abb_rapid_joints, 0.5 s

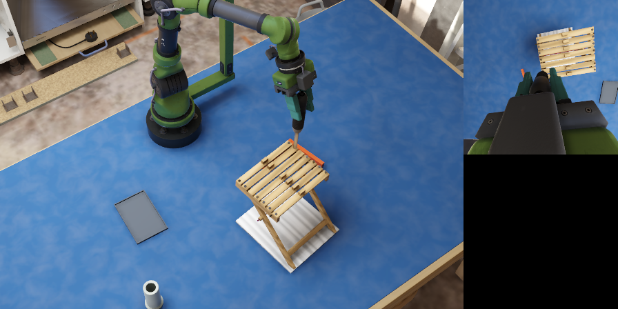R joints 6 1 31 86 -33 85 -7, 393 152 368, 39 4 -92, 15 -99 2, 33. Camera 1139 -574 1605, -48 33 -81, 57 82 0
MoveAbsJ [6.1,1.1,31.4,86.0,-33.1,85.1,-6.7], vmax, fine, tool0;
g_MoveTo 33.1;

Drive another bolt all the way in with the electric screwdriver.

MoveAbsJ [12.5,-1.7,24.7,89.4,-14.5,81.9,-19.1], vmax, fine, tool0;
g_MoveTo 0.5;
